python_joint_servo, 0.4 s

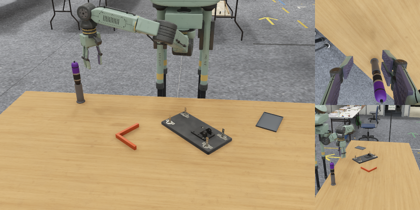R joints 8 116 80 87 -117 -100 34, 510 -429 257, -2 0 -100, 73 -68 -1, 58. Torso joints 601. Base. Camera 1823 19 788, -86 -9 -50, -10 100 -1
arm.servo_j([0.135, 2.022, 1.393, 1.513, -2.039, -1.751, 0.590])
arm.gripper.move(0.058)
torso.move(0.601)
base.move(0.000, 0.000, 0.000)

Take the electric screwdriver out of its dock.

arm.servo_j([0.442, 2.044, 1.480, 1.236, -2.006, -1.800, 0.589])
torso.move(0.602)
